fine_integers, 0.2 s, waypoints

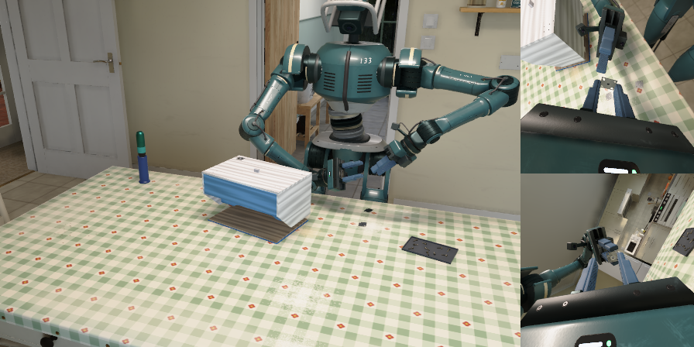R 323 91 179, 31 85 43, 60 18 -78, 36. L 337 155 190, -2 -70 -71, -75 48 -45, 25. Base. Camera 1869 270 757, -88 -31 -36, -33 94 0
32329,9117,17898,-11589,-1040,-7728,3608,33679,15496,19014,10767,-24064,9728,2470,0,0,0

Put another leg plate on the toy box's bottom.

32305,9086,17890,-11603,-1025,-7724,3608,33483,12937,19367,10616,-23522,10203,1987,0,-14,0
